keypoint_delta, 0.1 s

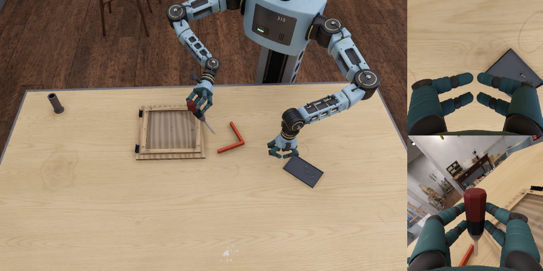R -22 1043 888, -31 22 -93, -75 54 38, 25, tips 18 -20 131, 19 21 130, -19 21 130, -19 -20 130. L 337 1171 742, -3 100 -9, 100 2 -2, 5, tips 19 10 109, 19 -11 109, -19 -10 109, -19 10 109. Base. Camera 1995, 1 81 59, 100 -1 0

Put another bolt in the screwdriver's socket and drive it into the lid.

R497492481505507503521482488t500525490i499462478m500460476r501537479 L536508478503500492494500502i500500500m500500500r500500500 B500500500
